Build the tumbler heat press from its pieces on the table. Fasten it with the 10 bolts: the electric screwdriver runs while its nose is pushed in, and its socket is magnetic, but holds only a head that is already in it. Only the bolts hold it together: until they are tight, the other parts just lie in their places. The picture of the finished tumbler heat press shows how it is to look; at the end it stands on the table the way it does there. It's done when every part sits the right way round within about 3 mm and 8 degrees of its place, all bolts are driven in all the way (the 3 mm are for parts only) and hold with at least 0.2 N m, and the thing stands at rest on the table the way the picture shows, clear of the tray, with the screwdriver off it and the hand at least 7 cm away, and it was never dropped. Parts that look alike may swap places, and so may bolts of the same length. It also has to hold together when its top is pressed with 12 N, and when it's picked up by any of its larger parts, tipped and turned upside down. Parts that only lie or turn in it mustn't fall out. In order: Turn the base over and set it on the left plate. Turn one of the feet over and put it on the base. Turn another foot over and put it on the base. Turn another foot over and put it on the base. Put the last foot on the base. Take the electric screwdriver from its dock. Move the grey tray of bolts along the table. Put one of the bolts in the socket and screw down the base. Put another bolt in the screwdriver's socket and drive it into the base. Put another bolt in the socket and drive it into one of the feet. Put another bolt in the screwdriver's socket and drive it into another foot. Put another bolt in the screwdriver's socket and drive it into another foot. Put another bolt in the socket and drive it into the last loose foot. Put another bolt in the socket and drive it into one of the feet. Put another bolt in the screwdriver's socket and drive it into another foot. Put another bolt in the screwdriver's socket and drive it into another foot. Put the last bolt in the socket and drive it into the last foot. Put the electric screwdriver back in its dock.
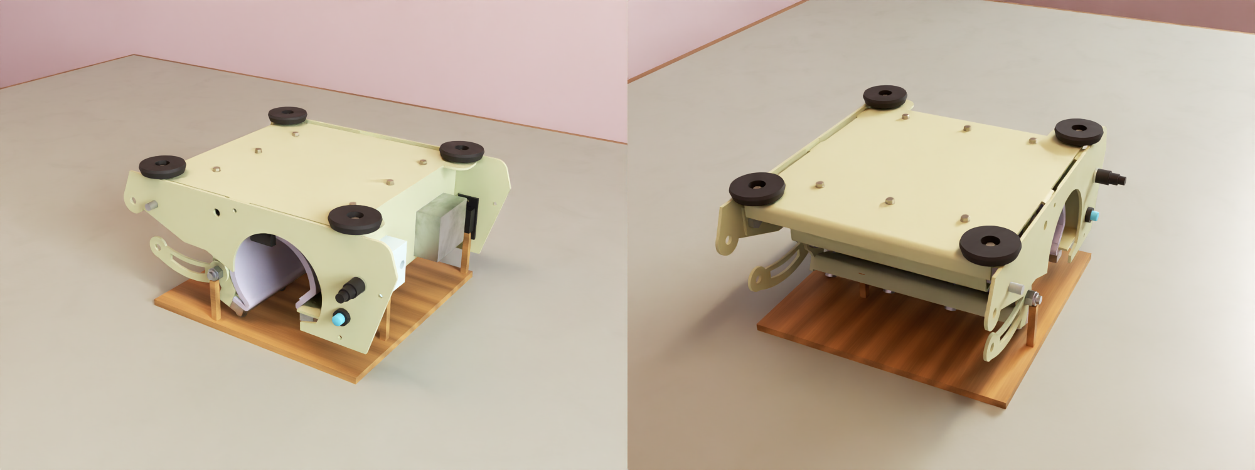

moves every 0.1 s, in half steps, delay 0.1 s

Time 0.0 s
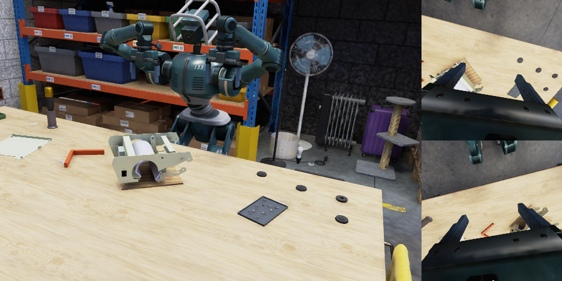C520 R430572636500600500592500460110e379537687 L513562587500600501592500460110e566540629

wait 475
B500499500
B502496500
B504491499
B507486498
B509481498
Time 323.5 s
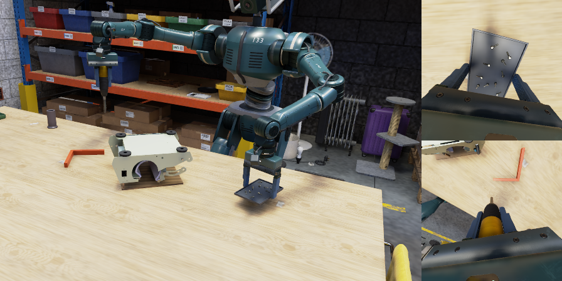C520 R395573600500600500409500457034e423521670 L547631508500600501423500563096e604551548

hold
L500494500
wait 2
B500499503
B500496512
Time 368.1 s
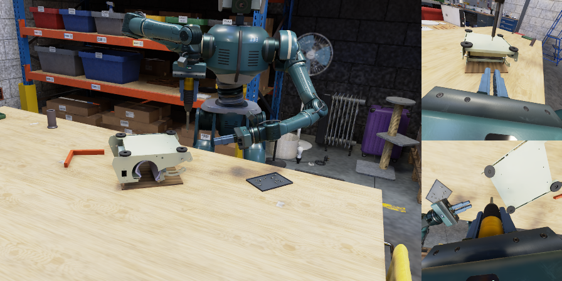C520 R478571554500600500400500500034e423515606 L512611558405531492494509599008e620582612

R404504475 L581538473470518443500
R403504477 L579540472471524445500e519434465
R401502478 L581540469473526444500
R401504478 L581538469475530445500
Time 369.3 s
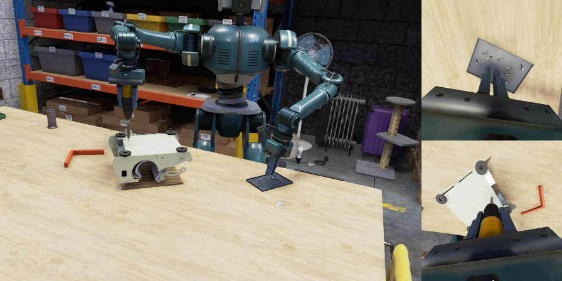C520 R433578542500600500400500500034e413521615 L564633541488599500576509564008e616556595

L525510491499512481500
L511504497500506491500
L504502500
L502500501500500500500
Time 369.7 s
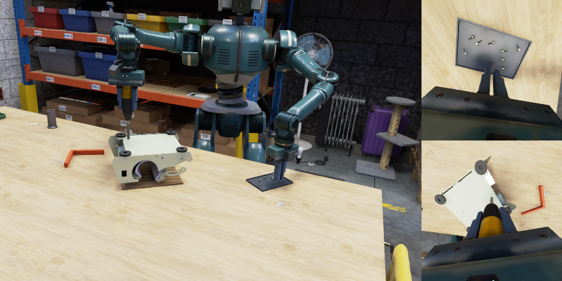C520 R433579543500600500400500500034e413522615 L569635539500600501582500557008e614556594

L500500500
hold
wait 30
R503500499
R504502500
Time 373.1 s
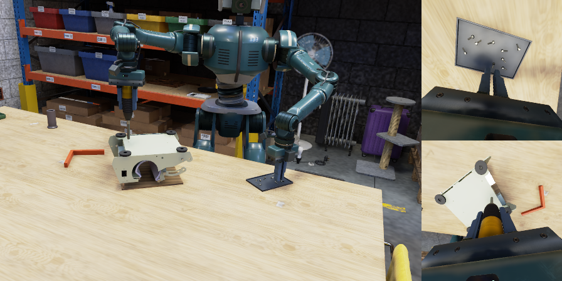C520 R433579543500600500400500500034e413522615 L569635539500600501582500557008e614556594

R504504500
hold
R500500500
R500500500
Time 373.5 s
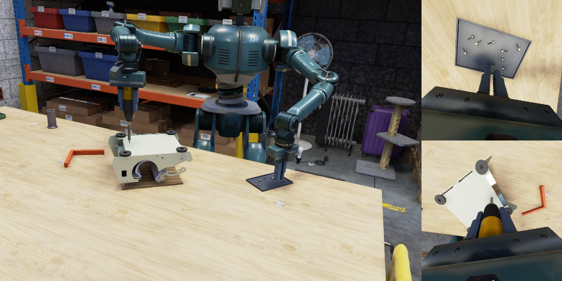C520 R433580543500600500400500500034e413522615 L569635539500600501582500557008e614556594

hold
R500500500
R500502500
R500502500
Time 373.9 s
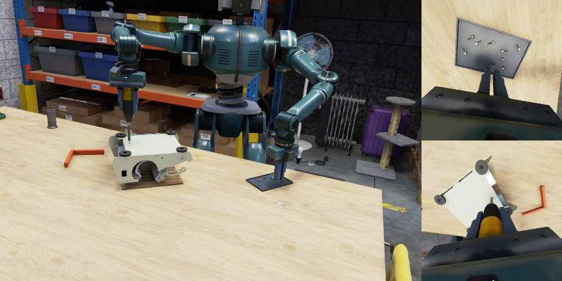C520 R433580543500600500400500500034e413522615 L569635539500600501582500557008e614556594

R500500500
R500500500
R500500500
R500502500
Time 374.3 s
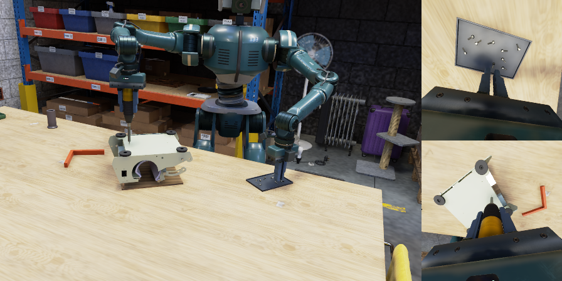C520 R433581542500600500400500500034e413522615 L569635539500600501582500557008e614556594

R502502501
R500498500
hold
hold
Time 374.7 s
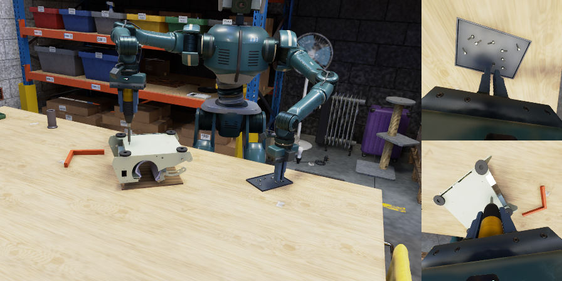C520 R433581542500600500400500500034e413522615 L569635539500600501582500557008e614556594

hold
hold
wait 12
R501496498 L500504500
R503496495 L500510500500498500500
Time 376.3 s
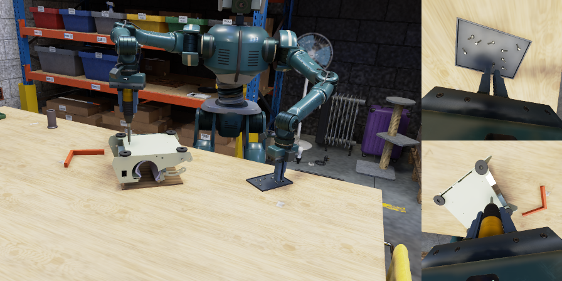C520 R433581542500600500400500500034e413522615 L569635539500600501582500557008e614556594

R504496493 L502518501
R502500496 L502520501500498500500
R498502499 L501518503
R498504499 L499514502
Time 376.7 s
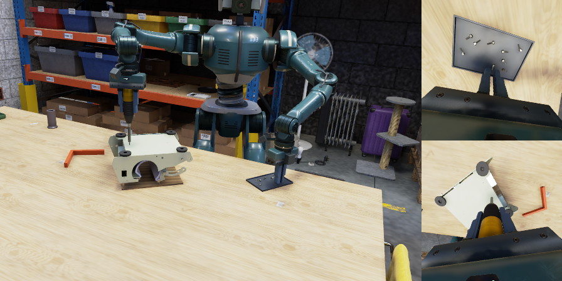C520 R434581541500600500400500500034e414522614 L569638539500600501581499558008e613557594

hold
R499504497 L500504500
hold
L500500500500500500492
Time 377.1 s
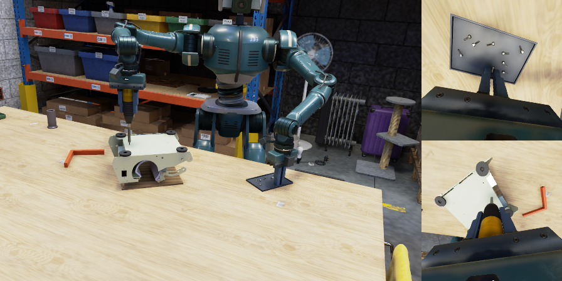C520 R434581541501600500400501500034e414522613 L569640539500600501581500558008e613558594

hold
R501504498
hold
hold
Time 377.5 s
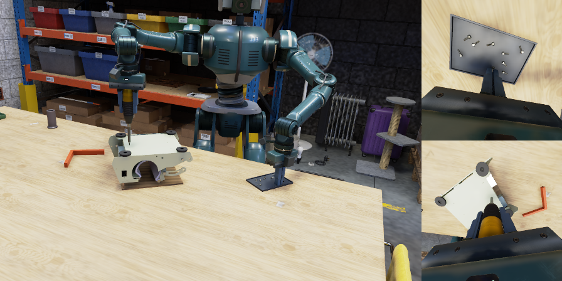C520 R434581541500600500400500500034e414522613 L569640539500600501581500558002e613558594

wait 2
L498500499
L498496499
L500486500
L502478501
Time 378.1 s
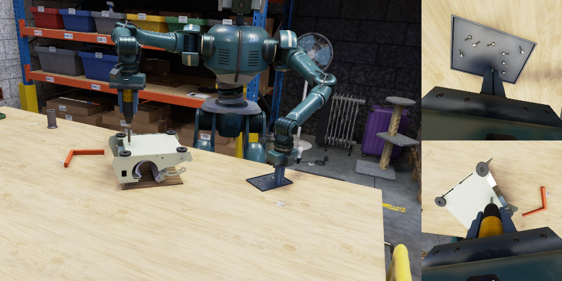C520 R434581541500600500400500500034e414522613 L569639539500600501581500558002e613558594

L501476498
L501482498
L501492498
hold
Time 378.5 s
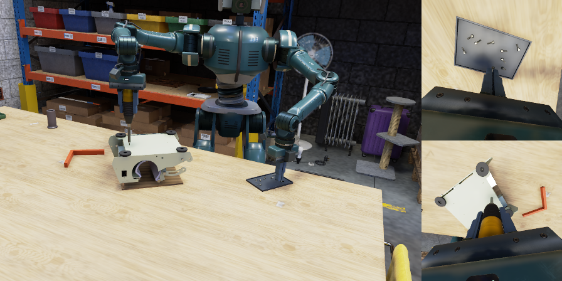C520 R434581541500600500400500500034e414522613 L569635539500600501581500558002e614556594

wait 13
R498504499
R497504501
hold
R498504504
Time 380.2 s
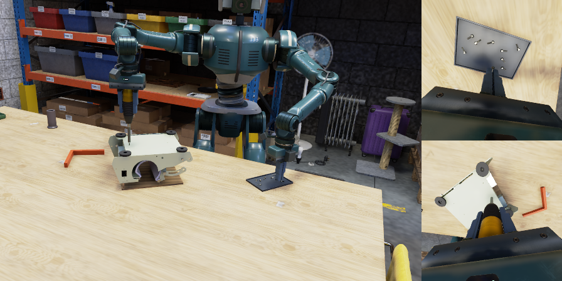C520 R434581541501600500400501500034e414523614 L569635539500600501581500558002e614556594

R496504503
R496504503
R496506503502500501500
hold
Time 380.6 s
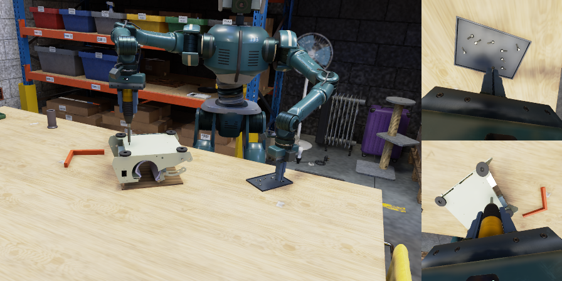C520 R433581541501600499400501500034e413523614 L569635539500600501581500558002e614556594

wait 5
R496504503
hold
R495504502
hold
hold
R497506501
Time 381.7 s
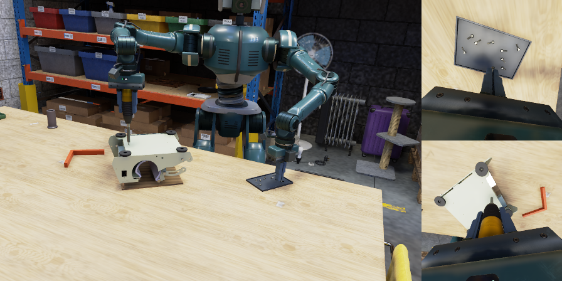C520 R433581541501600500400501500034e413523614 L569635539500600501581500558002e614556594

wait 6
R498504499
hold
R501506498
hold
R503504499
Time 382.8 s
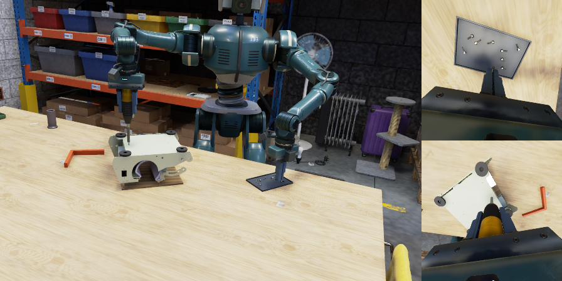C520 R433581541501600500400501500034e414523613 L569635539500600501581500558002e614556594

hold
R503504499
hold
R504504497
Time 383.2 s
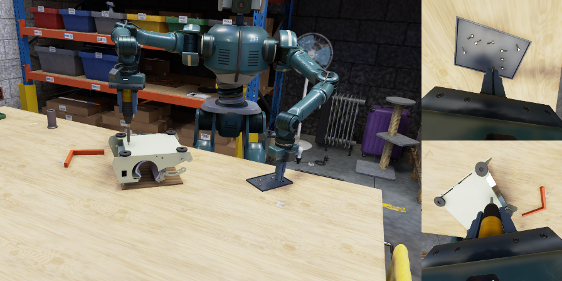C520 R433581541500600500400500500034e414523613 L569635539500600501581500558002e614556594

R505504498
hold
hold
hold
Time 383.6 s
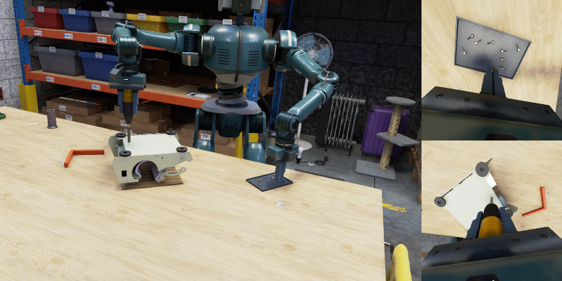C520 R434581541500600500400500500034e414522613 L569635539500600501581500558002e614556594

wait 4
R502506501
hold
R501504503
R503504504
R502504505
hold
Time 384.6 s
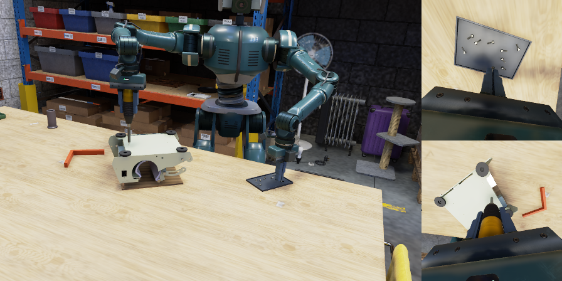C520 R434581541500600499400500500034e414523614 L569635539500600501581500558002e614556594

hold
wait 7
R500504504
hold
hold
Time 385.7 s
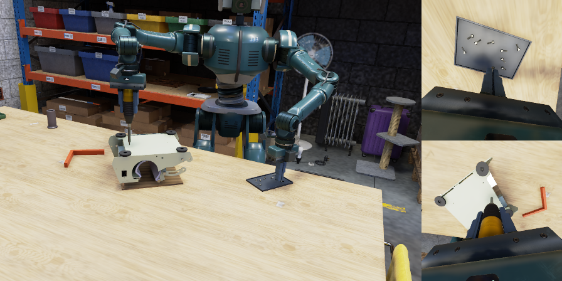C520 R434581542500600499400500500034e413523614 L569635539500600501581500558002e614556594

R498506504
hold
R496506503
R496504503
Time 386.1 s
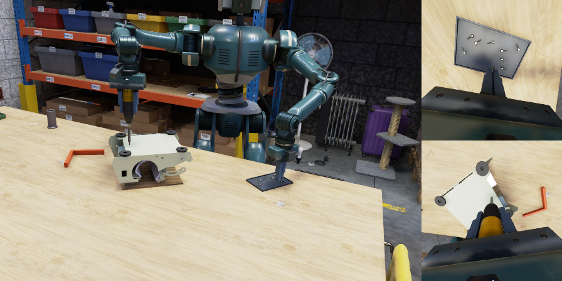C520 R434581542501600499400501500034e413523614 L569635539500600501581500558002e614556594

hold
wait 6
R496506503
R495506502
R494504499
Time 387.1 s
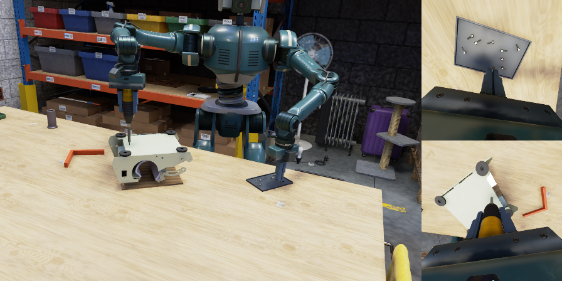C520 R433581542501600499400501500034e413523615 L569635539500600501581500558002e614556594

hold
R498496499
hold
R496498498
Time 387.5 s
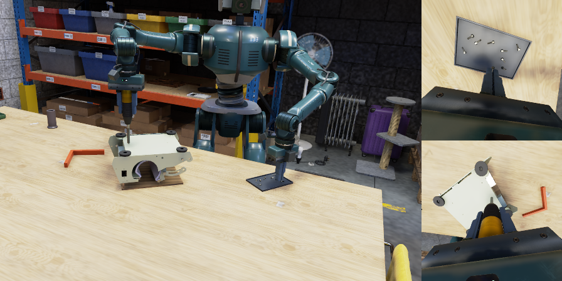C520 R433582542501600500400501500034e413523614 L569635539500600501581500558002e614556594

hold
hold
hold
hold
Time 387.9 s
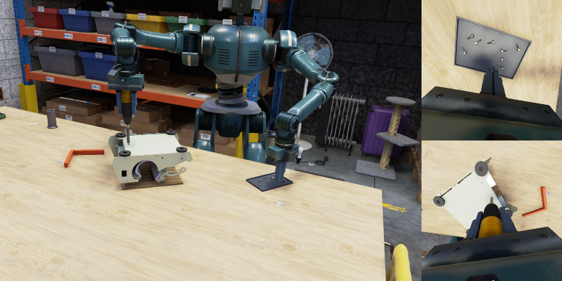C520 R433582541501600500400501500034e413523614 L569635539500600501581500558002e614556594

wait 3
L494498503500496504500
R500500500 L483494507500492509500
R503504499 L466488511500484521500
R505506498 L446480516501476532500
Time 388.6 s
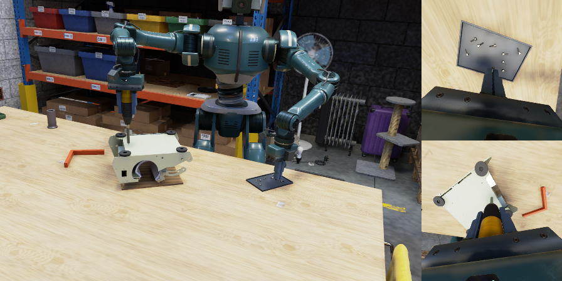C520 R433582541501600500400501500034e413523614 L565634540492600500577506563002e616556595

R506510497 L430474524502468542500
R504516497 L417468528505464550500
R503518499 L414468528509462555500
R502516501 L413466526515462556500
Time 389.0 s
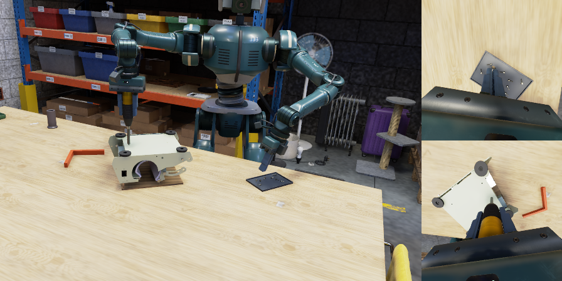C520 R433583541500600500400500500034e414523613 L551628545464593497557524578002e621559598

L413466526518464555500
L413464526520466556500
L415462527524468556500
L416462525526472557500
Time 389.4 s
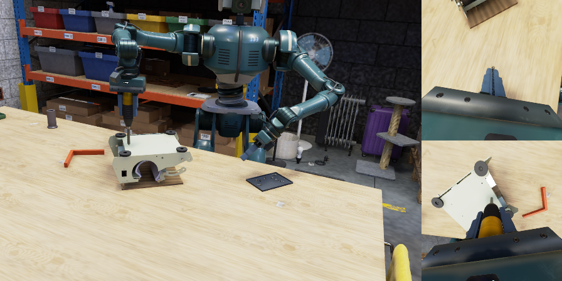C520 R433584541499600500400499500034e414524613 L533621551431572495523529593002e625567603

L416462525528476556500
R501514498 L415460527530478557500
L420462522529482552500
L421470519524488543500
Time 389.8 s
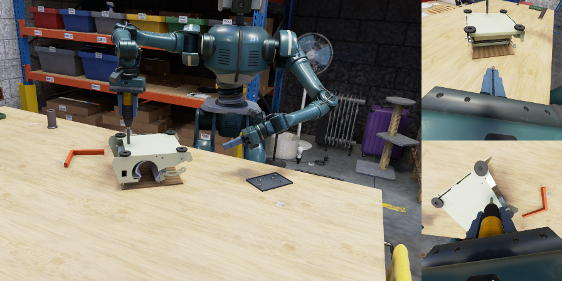C520 R433584541500600500400500500034e414524613 L513611557407536492495509599002e619582611

L430478512518492530500
L442488507509496516500
L459494500505498507500
L473498499
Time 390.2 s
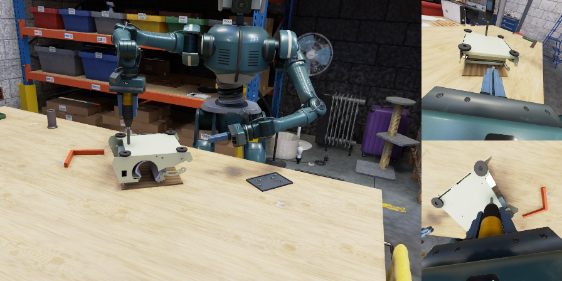C520 R433584541500600500400500500034e414524613 L501608559403522491491499600002e610588613

R502514501 L487500500
hold
hold
hold
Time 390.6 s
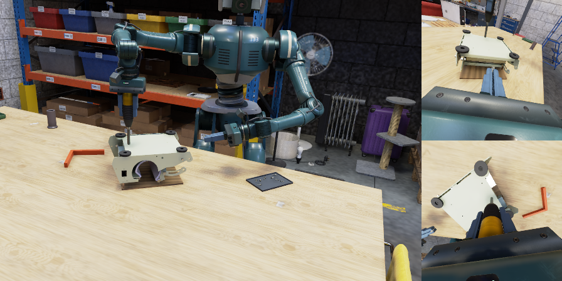C520 R433584541499600500400499500034e414524613 L499608559403522491491499600002e609588612

hold
R503512499
hold
hold
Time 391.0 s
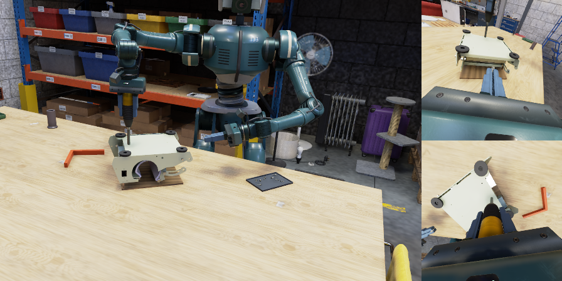C520 R433584541499600500400499500034e414524613 L499608559403522491491499600002e609588612

hold
R502512501
hold
hold
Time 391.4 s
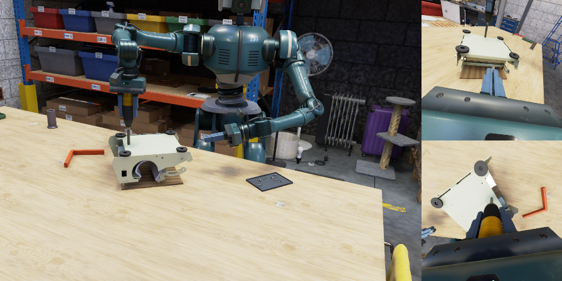C520 R433584541499600500400499500034e414524613 L499608559403522491491499600002e609588612

hold
R503512499
hold
hold
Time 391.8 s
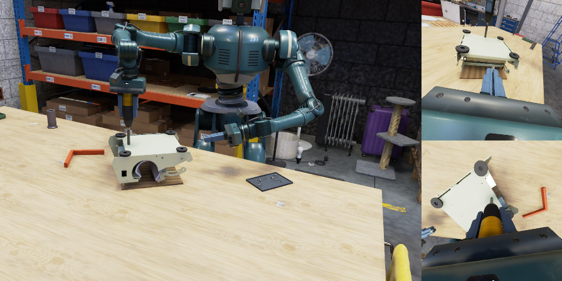C520 R433584541499600500400499500034e414524613 L499608559403522491491499600002e609588612

hold
R502512501
hold
R501512498
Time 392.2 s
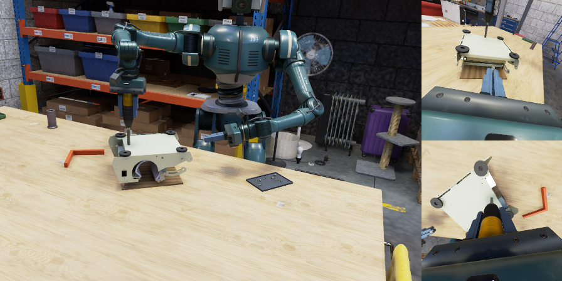C520 R433585541499600500400499500034e414524613 L499608559403522491491499600002e609588612

hold
hold
hold
hold
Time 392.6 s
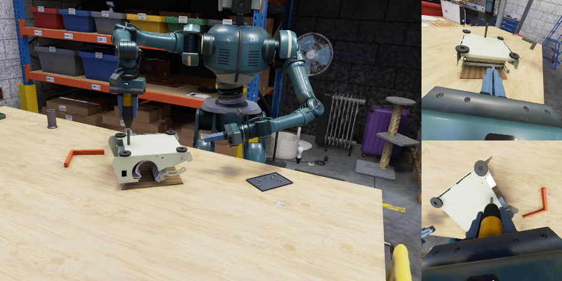C520 R433585541500600500400500500034e414524613 L499608559403522491491499600002e609588612

hold
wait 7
R502508501
R502502501
R503490499
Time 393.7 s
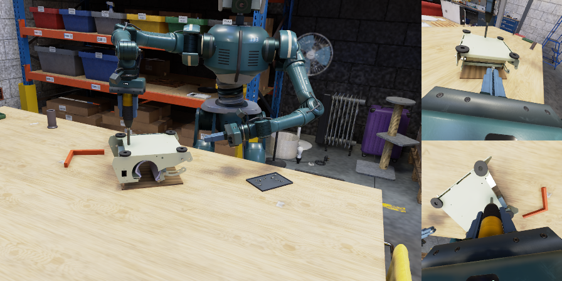C520 R433584541499600500400499500034e414524613 L499608559403522491491499600002e609588612

R506476501
R519464506
R539454512
R559464516
